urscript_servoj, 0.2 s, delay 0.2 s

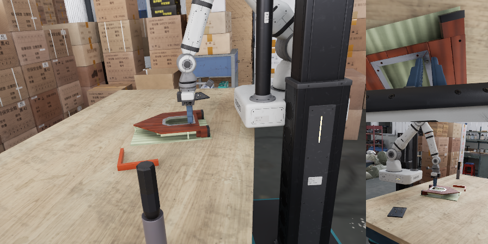R joints -96 34 126 -1 19 -170, 18 414 63, 0 0 -100, -100 7 0, 14. Torso joints 503. Base. Camera -1004 390 427, 94 5 -34, 2 -100 -8
servoj([-1.6748, 0.5998, 2.1996, -0.0099, 0.3384, -2.9659])
rq_move(222)
set_torso([0.503])
set_base([0.000, 0.000, 0.0000])

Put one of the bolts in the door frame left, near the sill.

servoj([-1.6730, 0.6100, 2.1961, -0.0092, 0.3321, -2.9667])
